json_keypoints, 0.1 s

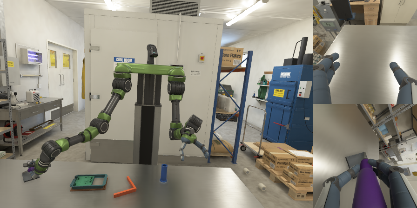R 525 -667 837, -46 -75 -48, -57 -17 81, 17, tips 0 -17 144, 12 15 146, -12 19 146. L 633 264 1013, 78 16 -60, 9 -99 -14, 118, tips 0 68 145, 12 -67 146, -12 -67 147. Base. Camera 1473 0 1433, -98 5 -17, 4 100 6
{"right": {"points": [580.8, -577.0, 895.0, 536.0, -663.5, 822.4, 514.9, -669.8, 852.4], "thumb": [0.0, -17.5, 144.2], "index": [11.5, 15.1, 145.8], "middle": [-11.5, 18.6, 145.7]}, "left": {"points": [538.8, 244.9, 1085.5, 639.0, 195.9, 1003.6, 626.2, 331.9, 1022.8], "thumb": [0.0, 68.1, 145.4], "index": [11.5, -67.1, 146.2], "middle": [-11.5, -66.9, 146.8]}, "base": [0.0, 0.0, 0.000]}

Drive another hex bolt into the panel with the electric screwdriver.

{"right": {"points": [579.9, -575.9, 896.2, 531.3, -663.8, 829.6, 518.1, -667.3, 847.6], "thumb": [0.0, 9.5, 130.3], "index": [11.5, -4.8, 137.6], "middle": [-11.5, -5.3, 135.6]}, "left": {"points": [538.8, 245.1, 1085.6, 639.0, 196.0, 1003.8, 626.2, 332.0, 1022.7], "thumb": [0.0, 67.9, 145.4], "index": [11.5, -66.4, 146.3], "middle": [-11.5, -66.2, 146.5]}}
